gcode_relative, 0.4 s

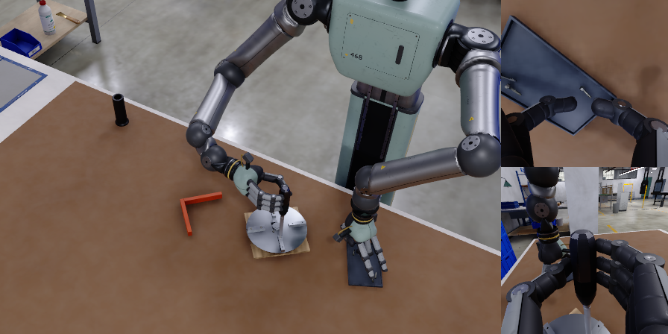R 503 -85 214, 11 99 -3, 99 -11 3, 23, tips 0 -21 145, 23 20 146, 0 19 146, -23 19 147. L 425 126 24, 1 2 -100, -50 -87 -3, 15, tips 0 17 128, 23 -102 129, 0 -16 130, -23 -102 129. Base. Camera 1499 333 1477, -61 -32 -73, -48 88 2

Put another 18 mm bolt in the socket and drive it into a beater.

T1 G91 G1 X-0.1 Y0.1 Z-8.9 A0.0 B0.0 C0.0 S7.6
